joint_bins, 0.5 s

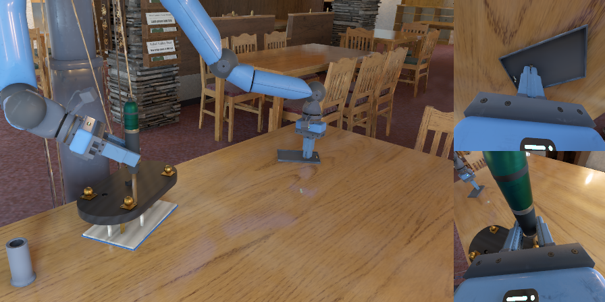R joints 7 2 105 58 -83 114, 526 -85 223, 38 80 -47, 90 -43 1, 30. L joints 54 28 53 0 -81 54, 378 632 15, 1 0 -100, -95 -32 -1, 2. Torso joints 724. Base. Camera 1291 -403 573, -74 55 -38, 58 81 3

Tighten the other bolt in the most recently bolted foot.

128 128 126 128 129 126 1 128 128 128 128 128 128 0 128 128 128 128
